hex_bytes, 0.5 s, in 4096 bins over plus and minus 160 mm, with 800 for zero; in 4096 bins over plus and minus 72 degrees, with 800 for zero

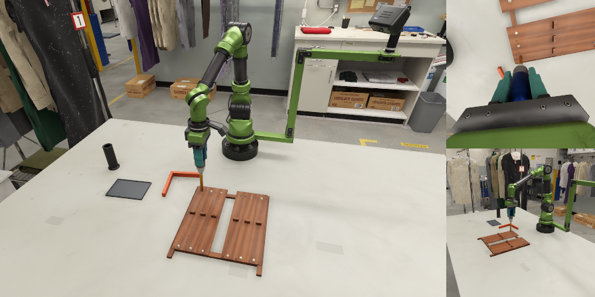R -86 529 718, -2 100 -1, -22 -1 -97, 34. Camera 691, -1 56 83, 100 2 0

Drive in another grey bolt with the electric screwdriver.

81F8ED75488B7B57FFBE5
